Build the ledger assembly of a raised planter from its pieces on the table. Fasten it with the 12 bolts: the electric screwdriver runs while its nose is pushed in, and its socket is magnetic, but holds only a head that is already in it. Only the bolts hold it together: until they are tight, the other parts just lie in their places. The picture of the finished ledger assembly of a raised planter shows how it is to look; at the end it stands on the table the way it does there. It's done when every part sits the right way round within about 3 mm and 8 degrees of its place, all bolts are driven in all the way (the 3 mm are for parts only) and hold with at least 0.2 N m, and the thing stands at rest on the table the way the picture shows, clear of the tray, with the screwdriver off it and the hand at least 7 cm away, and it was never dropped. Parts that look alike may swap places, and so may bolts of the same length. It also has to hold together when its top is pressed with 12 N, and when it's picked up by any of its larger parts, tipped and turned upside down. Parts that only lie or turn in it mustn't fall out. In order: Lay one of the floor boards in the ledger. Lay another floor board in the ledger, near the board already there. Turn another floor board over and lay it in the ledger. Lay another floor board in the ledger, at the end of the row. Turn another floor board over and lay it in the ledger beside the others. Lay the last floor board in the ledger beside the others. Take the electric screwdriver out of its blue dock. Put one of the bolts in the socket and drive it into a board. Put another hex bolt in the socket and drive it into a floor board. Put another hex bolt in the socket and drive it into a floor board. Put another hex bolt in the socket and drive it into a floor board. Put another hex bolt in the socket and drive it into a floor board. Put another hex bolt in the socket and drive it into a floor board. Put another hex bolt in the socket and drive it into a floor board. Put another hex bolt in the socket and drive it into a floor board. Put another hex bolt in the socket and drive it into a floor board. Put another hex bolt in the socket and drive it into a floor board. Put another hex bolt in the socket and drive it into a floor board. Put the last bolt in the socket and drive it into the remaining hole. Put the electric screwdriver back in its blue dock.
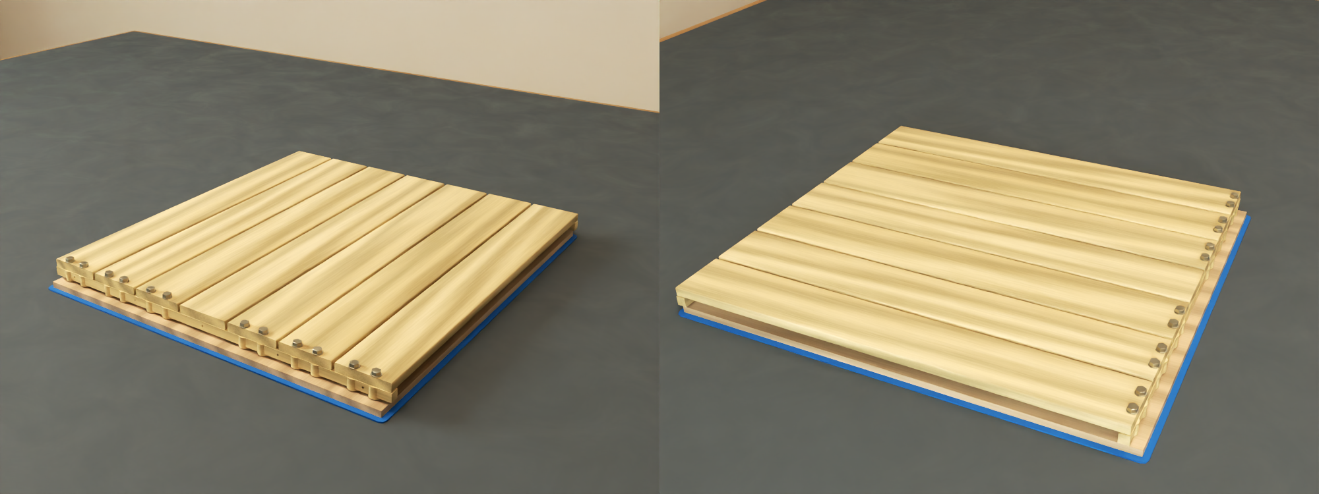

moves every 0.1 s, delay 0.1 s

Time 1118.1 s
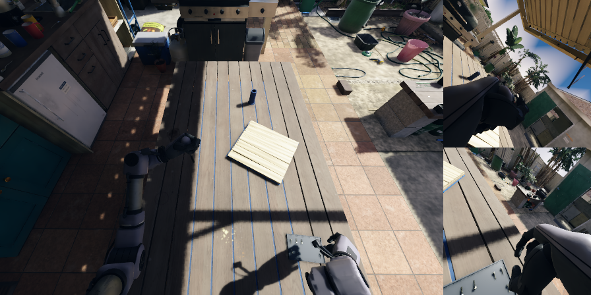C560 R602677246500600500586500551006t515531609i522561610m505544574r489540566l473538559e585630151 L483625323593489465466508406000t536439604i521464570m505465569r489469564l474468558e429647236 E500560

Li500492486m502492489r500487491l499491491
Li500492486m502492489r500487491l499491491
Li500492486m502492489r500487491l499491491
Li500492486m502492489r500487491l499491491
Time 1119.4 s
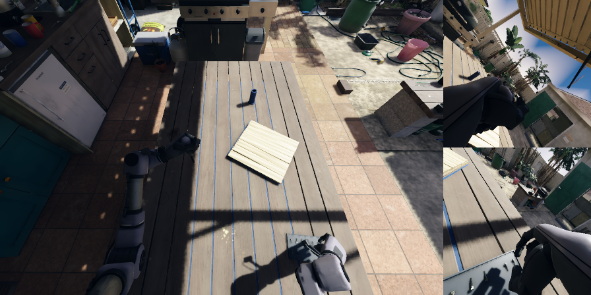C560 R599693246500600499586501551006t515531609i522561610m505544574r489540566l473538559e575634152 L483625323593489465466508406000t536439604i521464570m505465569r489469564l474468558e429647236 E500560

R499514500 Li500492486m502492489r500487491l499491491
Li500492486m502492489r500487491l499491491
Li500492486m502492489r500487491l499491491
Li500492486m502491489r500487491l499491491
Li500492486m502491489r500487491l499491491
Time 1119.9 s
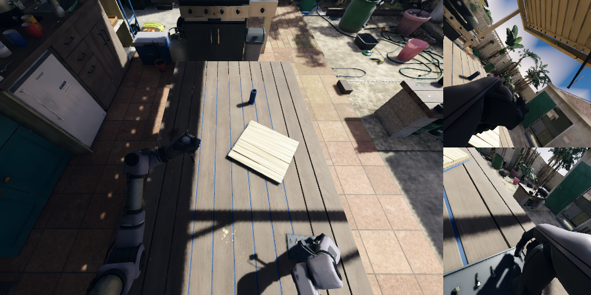C560 R599698246500600500586500551006t515531609i522561610m505544574r489540566l473538559e572636152 L483625323593489465466508406000t536439604i521464570m505465570r489469564l474468558e429647236 E500560

Li500492486m502492489r500487491l499491491
Li500492486m502492489r500487491l499491491
Li500492486m502492489r500487491l499491491
Li500492486m502492489r500487491l499491491
Li500492486m502492489r500487491l499491491
Li500492486m502492489r500487491l499491491
Li500492486m502492489r500487491l499491491
Li500492486m502492489r500487491l499491491
Li500492486m502492489r500487491l499491491
Li500492486m502492489r500487491l499491491
Li500492486m502492488r500487491l499491491
Li500492486m502492488r500487491l499491491
Li500492486m502492488r500487491l499491491
Li500492486m502492489r500487491l499491491
R503502500 Li500492486m502492489r500487491l499491491
R506505500500501500500 Li500492486m502492489r500487491l499491491
R505504499 Li500492486m502492489r500487491l499491491
Li500492486m502492488r500487491l499491491
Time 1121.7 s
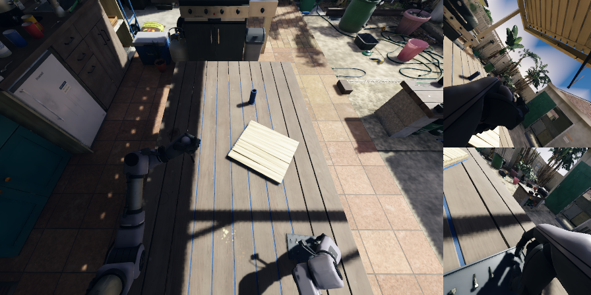C560 R601699246500600500587500550006t515531609i522561610m505544574r489540566l473538559e574635152 L483625323593489465466508406000t536439604i521464570m505465570r489469564l474468558e429647236 E500560

Li500492486m502492488r500487491l499491491
R500500501 Li500492486m502492489r500487491l499491490
Li500492486m502492489r500487491l499491490
R500501500 Li500492486m502492489r500487491l499491491
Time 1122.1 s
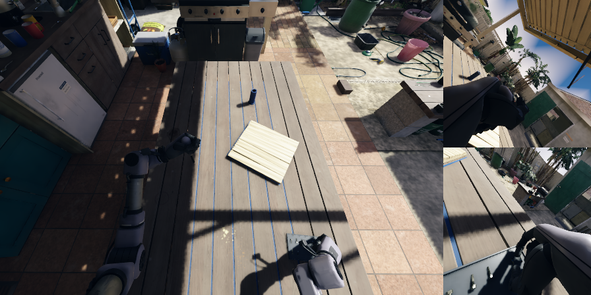C560 R601699245500600500587500550006t515531609i522561610m505544574r489540566l473538559e575635152 L483625323593489465466508406000t536439604i521464570m505465569r489469564l474468558e429647236 E500560

R499503500 Li500492486m502492489r500487491l499491491
R499504501 Li500492486m502492489r500487491l499491491
R499504501 Li500492486m502492488r500487491l499491491
R500504501 Li500492486m502492488r500487491l499491491
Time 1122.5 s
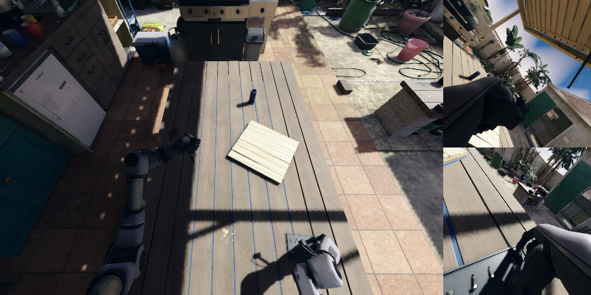C560 R601700246500600500587500550006t515531609i522561610m505544574r489540566l473538559e574636153 L483625323593489465466508406000t536439604i521464570m505465570r489469564l474468558e429647236 E500560

R500504501 Li500492486m502492489r500487491l499491491
R500500500 Li500492486m502492489r500487491l499491491
Rt501500500 Li500492486m502492489r500487491l499491491
Li500492486m502492488r500487491l499491491
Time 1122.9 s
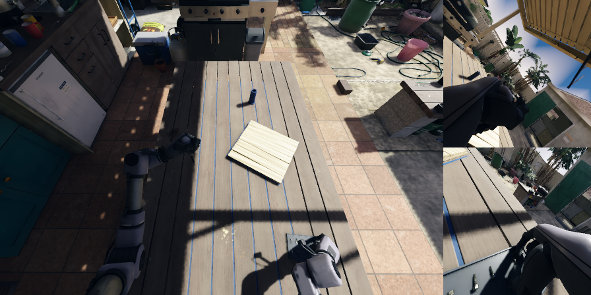C560 R601701246500600500587500550006t515532608i522561610m505544574r489540566l473538559e573636153 L483625323593489465466508406000t536439604i521464570m505465569r489469564l474468558e429647236 E500560

Li500492486m502492488r500487491l499491491
Li500492486m502492489r500487491l499491491
Li500492486m502492489r500487491l499491491
Li500492486m502492489r500487491l499491491
Li500492486m502492489r500487491l499491491
R500501500t500503499i500497499m500500499r500500499 Li500492485m502492489r500487491l499491491
R500502500t500505498i499495497m500500497r500500497l500500498 Li500492485m502492488r500487491l499491491
R500502500t500506498i499494497 Li500492486m502492488r500487491l499491491
Rm500500497r500500497l500500497 Li500492486m502492489r500487491l499491491
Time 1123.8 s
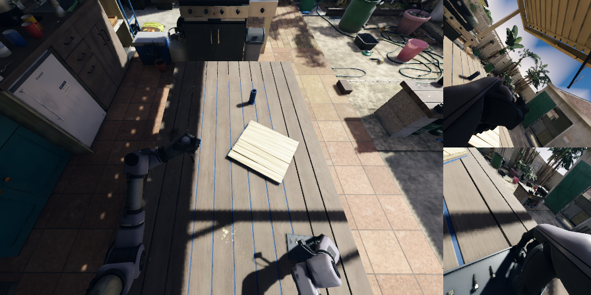C560 R601702246500600500587500550000t516536607i522556607m505544572r489540564l473538558e573636153 L483625323593489465466508406000t536439604i521464570m505465569r489469564l474468558e429647236 E500560

R500501501t500503500i500498500m500500497r500500497 Li500492486m502492489r500487491l499491491
R500502501t500502500i500499500m500500497l500500498 Li500492486m502492489r500487491l499491491
R500502500t499496503i500504503m500500504r500500504l500500503 Li500492486m502492489r500487491l499491491
Rt500498503i500502503 Li500492486m502492489r500487491l499491491
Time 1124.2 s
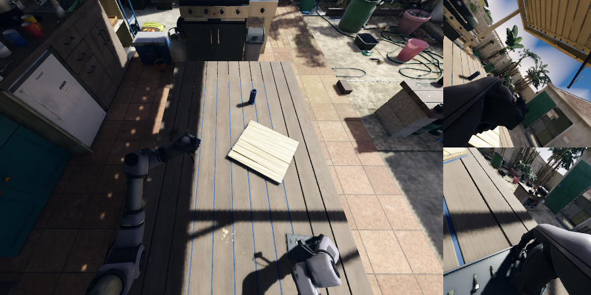C560 R601702246500600500587500550000t516538606i522554607m505544569r489540561l473538556e573636153 L483625323593489465466508406000t536439604i521464570m505465569r489469564l474468558e429647236 E500560

Rt500499502i500501502r500500504l500500503 Li500492486m502492489r500487491l499491491
Rt501502500i500497500m500500498r500500498l500501499 Li500492486m502492488r500487491l499491491
Rt501504499i500496499l500500497 Li500492486m502492488r500487491l499491491
Rr500500497 Li500492486m502492489r500487491l499491491
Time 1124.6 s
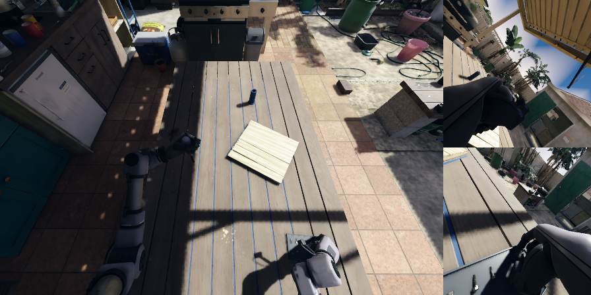C560 R601702246500600500587500550000t516539607i522554608m505544572r489540564l473538558e573636153 L483625323593489465466508406000t536439604i521464570m505465569r489469564l474468558e429647236 E500560

Rt500502500m500500497r500500497l500500498 Li500492486m502492489r500487491l499491491
Rt500503500m500500497l500500498 Li500492486m502492489r500487491l499491491
Ri500497499m500500497r500500497l500500498 Li500492486m502492489r500487491l499491491
Rt500503499m500500497r500501497l500500498 Li500492486m502492489r500487491l499491491
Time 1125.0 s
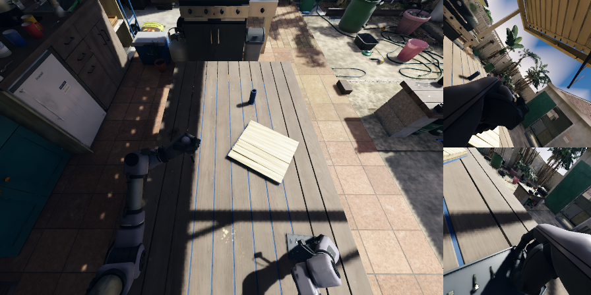C560 R601702246500600500587500550000t516540606i521553608m505544569r489540561l473538555e573636153 L483625323593489465466508406000t536439604i521464570m505465569r489469564l474468558e429647236 E500560

Rt500503499m500500497l500501498 Li500492486m502492489r500487491l499491491
Rm500500497r500501497l500501498 Li500492486m502492488r500487491l499491491
Rm500500497r500501498l500501498 Li500492486m502492488r500487491l499491491
Rm500501498r500501498l500501498 Li500492486m502492489r500487491l499491491
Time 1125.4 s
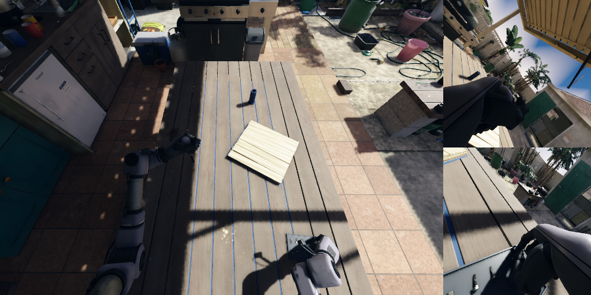C560 R601702246500600500587500550000t516540607i521553608m505544565r488541557l473539553e573636153 L483625323593489465466508406000t536439604i521464570m505465569r489469564l474468558e429647236 E500560

R499501500m500501498r500501499 Li500492486m502492489r500487491l499491491
R499497500r500501499l500501499 Li500492486m502492489r500487491l499491491
R500493500 Li500492486m502492489r500487491l499491491
R500490500t501503499i500496498 Li500492486m502492489r500487491l499491491
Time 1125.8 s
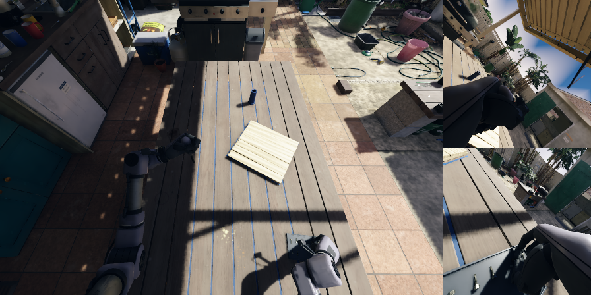C560 R601700246500600500587500550000t516541607i521553608m505545563r488543556l472540551e574636153 L483625323593489465466508406000t536439604i521464570m505465569r489469564l474468558e429647236 E500560

R500490500 Li500492486m502492489r500487491l499491491
Li500492486m502492488r500487491l499491491
R500499500t501504499 Li500492486m502492488r500487491l499491491
Li500492486m502492489r500487491l499491491
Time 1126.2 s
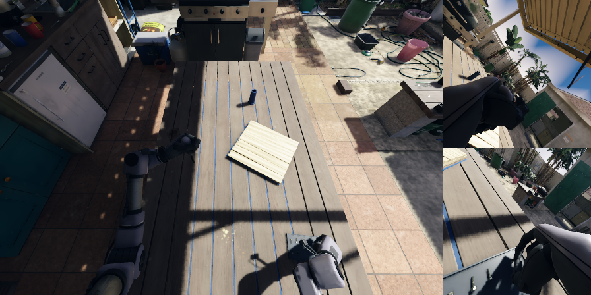C560 R601698246500600500587500550000t516541607i521552608m505545563r488543556l472540551e574635152 L483625323593489465466508406000t536439604i521464570m505465569r489469564l474468558e429647236 E500560

Ri500496498 Li500492486m502492489r500487491l499491491
Rt501503499 Li500492486m502492489r500487491l499491491
Rt501502499i500497498m500500501r500499501l500500501 Li500492485m502492489r500487491l499491490
Rm500500502r500499502 Li500492485m502492489r500487491l499491490
Rm500500503l500499502 Li500492486m502492489r500487491l499491491
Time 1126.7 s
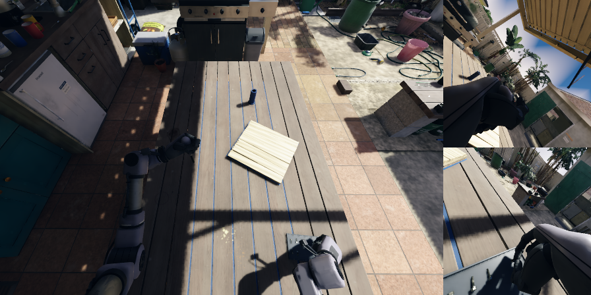C560 R601698246500600500587500550000t516541607i521552609m505545563r488542556l472540552e574635152 L483625323593489465466508406000t536439604i521464570m505465569r489469564l474468558e429647236 E500560

Rr500500502 Li500492486m502492489r500487491l499491491
Li500492486m502492489r500487491l499491491
Li500492486m502492489r500487491l499491491
Li500492486m502492489r500487491l499491491
Rm500499501 Li500492486m502492489r500487491l499491491
Li500492486m502492488r500487491l499491491
Rr500499501 Li500492486m502492488r500487491l499491491
Li500492486m502492489r500487491l499491491
Li500492486m502492489r500487491l499491491
Rt501502500 Li500492486m502492489r500487491l499491491
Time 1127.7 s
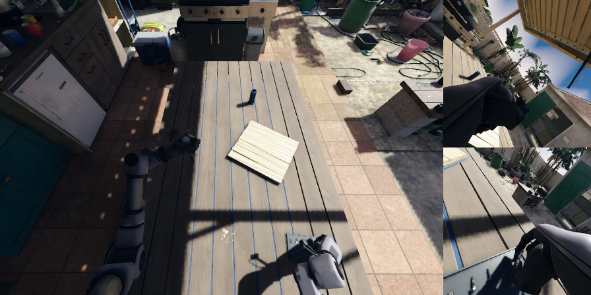C560 R601698246500600500587500550000t516541607i521552609m505544566r488541559l473539553e574635152 L483625323593489465466508406000t536439604i521464570m505465569r489469564l474468558e429647236 E500560

Li500492486m502492489r500487491l499491491
Li500492486m502492489r500487491l499491491
Li500492486m502492489r500487491l499491491
Li500492486m502492488r500487491l499491491
Li500492486m502492488r500487491l499491491
Li500492486m502492489r500487491l499491491
Li500492486m502492489r500487491l499491491
Li500492486m502492489r500487491l499491491
Li500492486m502492489r500487491l499491491
Li500492486m502492489r500487491l499491491
Li500492486m502492489r500487491l499491491
Ri500496497 Li500492486m502492489r500487491l499491491
Li500492486m502492488r500487491l499491491
Li500492486m502492488r500487491l499491491
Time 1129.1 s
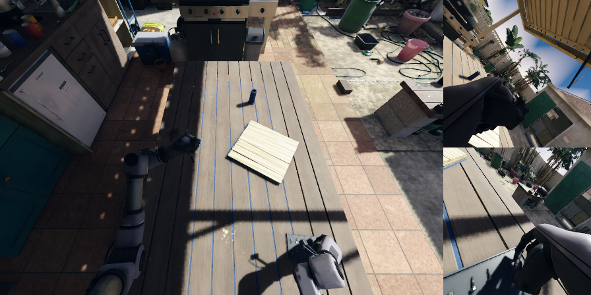C560 R601698246500600500587500550000t516541607i521553609m505544566r488541559l473539553e574635152 L483625323593489465466508406000t536439604i521464570m505465569r489469564l474468558e429647236 E500560

Li500492486m502492489r500487491l499491491
Li500492486m502492489r500487491l499491491
Li500492486m502492489r500487491l499491491
Li500492486m502492489r500487491l499491491
Li500492486m502492489r500487491l499491491
Li500492486m502492489r500487491l499491491
Li500492486m502492489r500487491l499491491
Li500492486m502492488r500487491l499491491
Li500492486m502492488r500487491l499491491
Li500492486m502492489r500487491l499491491
Li500492486m502492489r500487491l499491491
Li500492486m502492489r500487491l499491491
Li500492486m502492489r500487491l499491491
Li500492486m502492489r500487491l499491491
Li500492486m502492489r500487491l499491491
Li500492486m502492489r500487491l499491491
Li500492486m502492488r500487491l499491491
Li500492486m502492488r500487491l499491491
Rt502502499 Li500492486m502492489r500487491l499491491
Li500492486m502492489r500487491l499491491
Li500492486m502492489r500487491l499491491
Li500492486m502492489r500487491l499491491
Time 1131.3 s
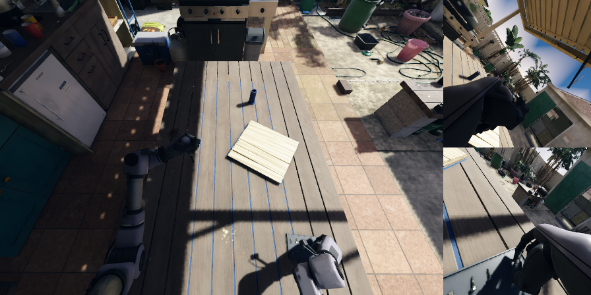C560 R601698246500600500587500550000t516541607i521552609m505544566r488541559l473539553e574635152 L483625323593489465466508406000t536439604i521464570m505465569r489469564l474468558e429647236 E500560

Li500492486m502492489r500487491l499491491
Li500492486m502492489r500487491l499491491
Li500492486m502492489r500487491l499491491
Li500492486m502492488r500487491l499491491
Li500492486m502492488r500487491l499491491
Li500492486m502492489r500487491l499491491
Li500492486m502492489r500487491l499491491
Li500492486m502492489r500487491l499491491
Li500492486m502492489r500487491l499491491
R500497500 L501498501i500492486m502492489r500487491l499491491
R499485501500500501500 L508488507497503500500i500492486m502492489r500487491l499491491
R497473504500500503500t501502500 L515475514494506500500i500492486m502492488r500487491l499491491
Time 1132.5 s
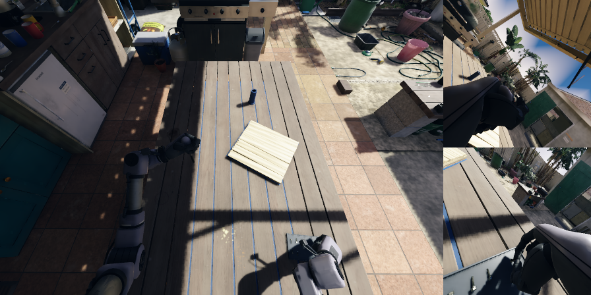C560 R600697246499600500587501550000t517541607i521552609m505544566r488541559l473539553e575635152 L483625323593489465465507406000t536439604i521464570m505465569r489469564l474468558e430647238 E500560

R488470512500498507500 L521466520492508500500i500492486m502492488r500487491l499491491
R477472518500496512500 L523461522490509499500i500492486m502492489r500487491l499491491
R471481522500495516500 L522461524490509499500i500492486m502492489r500487491l499491491
R470489525500494517500t500502499 L522462524491508500500i500492486m502492489r500487491l499491491
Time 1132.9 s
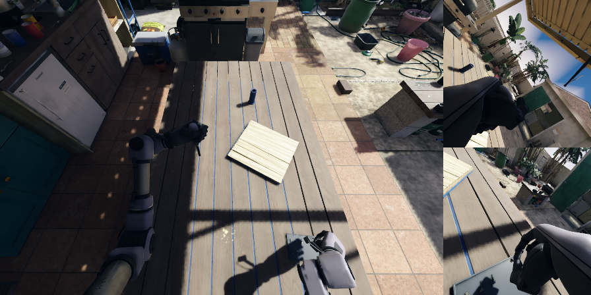C560 R593686247489599500585509552000t517541608i521552609m505544567r488541559l473539553e575636151 L490612328588482456455497411000t536439604i521464570m505465569r489469564l474468558e436642247 E500560

R471493526500494517500 L522464523491508500500i500492486m502492489r500487491l499491491
R470494526500494518500 L522465522490508500500i500492486m502492489r500487491l499491491
R469494526500494518500 L522467520491508500500i500492486m502492489r500487491l499491491
R469494526500494518500 L519472516493506500500i500492486m502492489r500487491l499491491
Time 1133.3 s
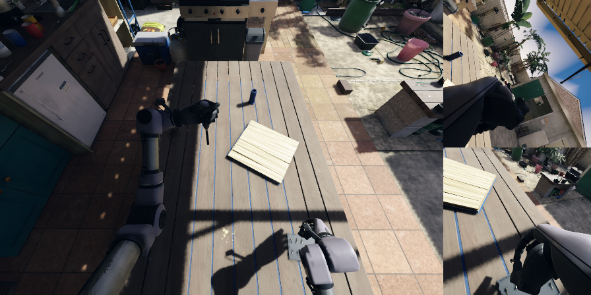C560 R581681261464593498575529560000t516541607i521552609m505544567r488541559l473539553e577643165 L500595340582474449444485419000t536439604i521464570m505465569r489469564l474468558e446629265 E500560

R469495525500494518500 L511484508496503500500i500492486m502492489r500487491l499491491
R470495524500494518500 L503495502i500492486m502492489r500487491l499491491
R469495525500494518500 Li500492486m502492489r500487491l499491491
R469496526500495518500 Li500492486m502492489r500487491l499491491
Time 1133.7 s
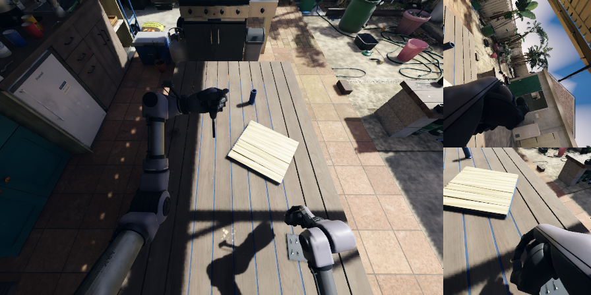C560 R566678271442581494559547566000t516541607i521552609m505544567r488541559l473539553e578648177 L506588344578469446439480424000t536439604i521464570m505465569r489469564l474468558e450622272 E500560

R469496526500495518500 Li500492486m502492489r500487491l499491491
R468495526500494518500 Li500492486m502492489r500487491l499491491
R469494526500494517500 Li500492486m502492489r500487491l499491491
R469494526500495517500 Li500492486m502492489r500487491l499491491
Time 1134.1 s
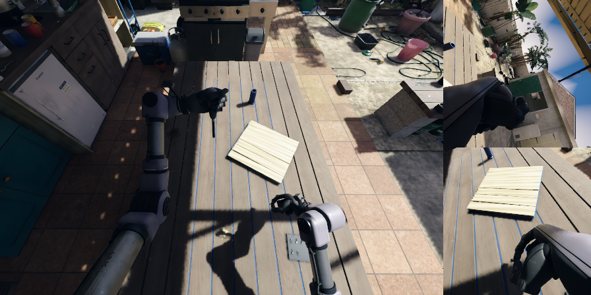C560 R550675283422561487536561571000t516541607i521552609m505544567r488541559l473539553e575652193 L506588344578469446439480423000t536439604i521464570m505465569r489469564l474468558e450622272 E500560

R470495526500495518500 Li500492486m502492489r500487491l499491491
R470496526500495518500 Li500492486m502492489r500487491l499491491
R469496527500495517500 Li500492486m502492489r500487491l499491491
R468496527500495517500 Li500492486m502492489r500487491l499491491
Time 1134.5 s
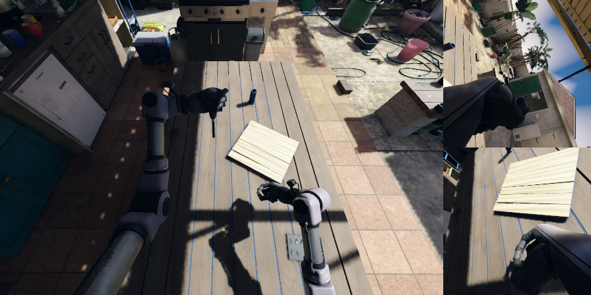C560 R538672293411541480515567572000t516541607i521552608m505544567r488541559l473539553e572654203 L506588344578469446439480423000t536439604i521464570m505465569r489469564l474468558e450622272 E500560

R467496526500495518500 Li500492486m502492489r500487491l499491491
R467496525500495517500 Li500492486m502492489r500487491l499491491
R468497525500495517500 Li500492486m502492489r500487491l499491491
R468497526500495517500 Li500492486m502492489r500487491l499491491
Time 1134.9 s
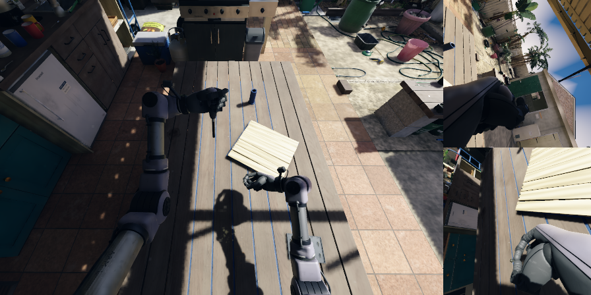C560 R523669304405517472491568572000t516541607i521552608m505544567r488541559l473539553e564654216 L506588344578469446439480423000t536439604i521464570m505465569r489469564l474468558e450622272 E500560

R468497526500495517500 Li500492486m502492489r500487491l499491491
R468497525501495516500 Li500492486m502492489r500487491l499491491
R467496525500495516500 Li500492486m502492489r500487491l499491491
R470497523500496515500 Li500492486m502492489r500487491l499491491
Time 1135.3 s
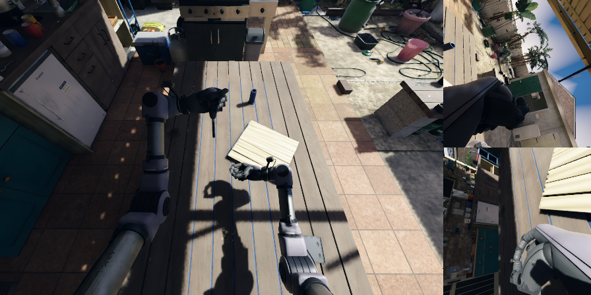C560 R507666315408490463465561571000t516541607i521552608m505544567r488541559l473539553e556649235 L505588344578469446439480423000t536439604i521464570m505465569r489469564l474468558e450622272 E500560

R482498514500498509500 Li500492486m502492489r500487491l499491491
Li500492486m502492489r500487491l499491491
Li500492486m502492489r500487491l499491491
Li500492486m502492489r500487491l499491491
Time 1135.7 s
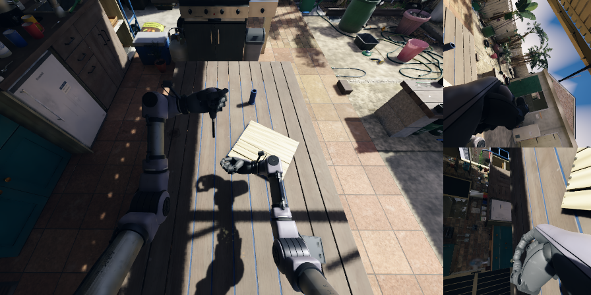C560 R501665320411479460456557569000t516541607i521552608m505544567r488541559l473539553e554647240 L506588344578469446439480423000t536439604i521464570m505465569r489469564l474468558e450622272 E500560

Li500492486m502492489r500487491l499491491
Li500492486m502492489r500487491l499491491 B503496497
Li500492486m502492489r500487491l499491491 B508486490
Li500492486m502492489r500487491l499491491 B513478484
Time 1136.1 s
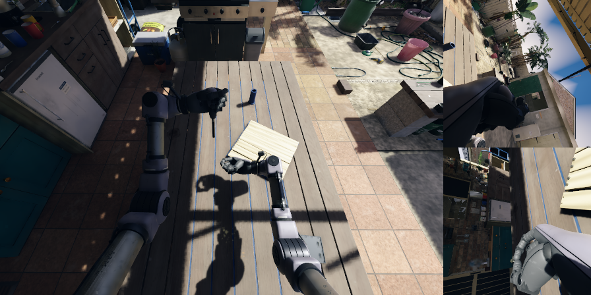C560 R500665317410479461457557570000t516541607i521552608m505544567r488541559l473539553e553647237 L505588342578470445439479424000t536439604i521464570m505465569r489469564l474468558e449622270 E500560

Li500492486m502492489r500487491l499491491 B513478484
Li500492486m502492489r500487491l499491491 B508487491
Li500492486m502492489r500487492l499491491
Li500492486m502492489r500487492l499491491
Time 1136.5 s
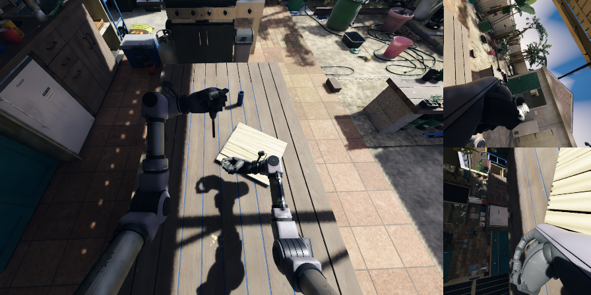C560 R503666318410480461457557570000t516541607i521552608m505544567r488541559l473539553e555648237 L508588342578469445439480424000t536439604i521464570m505465569r489469564l474468558e451623270 E500560

Li500492486m502492489r500487491l499491491
Li500492486m502492489r500487491l499491490
Li500492486m502492489r500487491l499491490
Li500492486m502492489r500487491l499491491
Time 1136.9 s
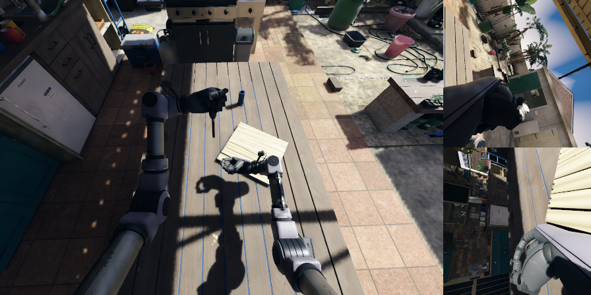C560 R502666318410479461457557570000t516541607i521552608m505544567r488541559l473539553e555648237 L507588342578469446439480424000t536439604i521464570m505465569r489469564l474468558e451623270 E500560

Li500492486m502492489r500487491l499491491
Li500492486m502492489r500487491l499491491
Li500492486m502492489r500487491l499491491
Li500492486m502492489r500487491l499491491
Li500492486m502492489r500487491l499491491
Li500492486m502492489r500487491l499491491
Li500492486m502492489r500487491l499491491
Li500492486m502492489r500487491l499491491
Li500492486m502492489r500487491l499491491
Li500492486m502492489r500487491l499491491
Li500492486m502492489r500487491l499491491
Li500492486m502492489r500487491l499491491
Li500492486m502492489r500487491l499491491
Li500492486m502492489r500487491l499491491
Li500492486m502492489r500487491l499491491
Li500492486m502492489r500487491l499491491
Li500492486m502492489r500487491l499491491
Li500492486m502492489r500487491l499491490
Li500492486m502492489r500487491l499491490
Li500492486m502492489r500487491l499491491
Li500492486m502492489r500487491l499491491
